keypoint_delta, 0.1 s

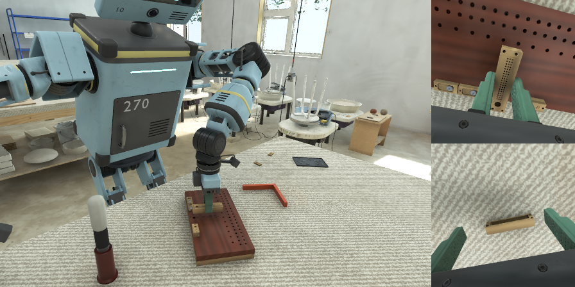R -419 460 315, 2 100 2, 83 0 -55, 109. L -7 470 674, 0 100 0, 20 0 -98, 24. Base. Camera 1303, 1 37 93, 100 -4 0

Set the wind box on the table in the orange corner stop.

R500506492496500494497500495 L500500500495500523504500478
